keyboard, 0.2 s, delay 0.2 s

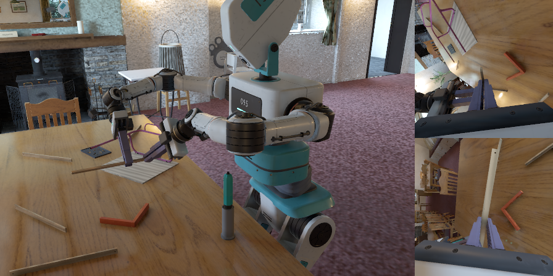R -278 499 1131, 28 71 -65, -29 71 65, 16. L -212 493 1149, -68 62 38, 29 71 -64, 4. Base. Camera 1477, -1 35 94, 100 2 0

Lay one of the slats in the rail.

R> x16 L> z26
